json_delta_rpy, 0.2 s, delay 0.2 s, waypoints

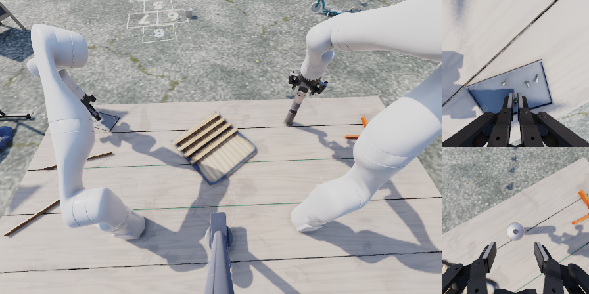R 512 -362 253, 36 -21 -91, -51 -86 0, 63. L 586 600 45, 5 -5 -100, 64 76 0, 6. Camera -92 -3 811, 52 -2 -85, -4 -100 0

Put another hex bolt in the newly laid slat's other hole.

{"right": {"position": {"x": 0.1, "y": 0.1, "z": 0.0}, "rotation": {"roll": -0.1, "pitch": 0.0, "yaw": 0.0}}, "left": {"position": {"x": 31.1, "y": -76.0, "z": 27.0}, "rotation": {"roll": 1.1, "pitch": 1.0, "yaw": -21.6}}}
